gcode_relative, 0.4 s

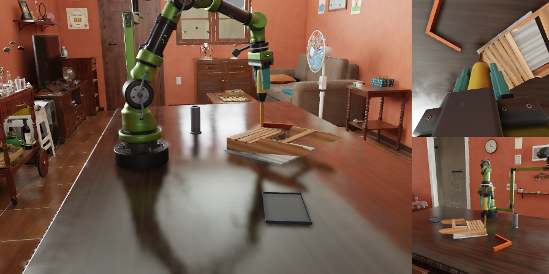R 438 174 205, 13 2 -99, 25 -97 1, 37. Camera 73 -1130 382, 11 96 -27, 99 -12 -2

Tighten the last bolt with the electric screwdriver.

G91 G1 X0.4 Y-0.2 Z3.5 A0.0 B0.0 C0.0 S27.1
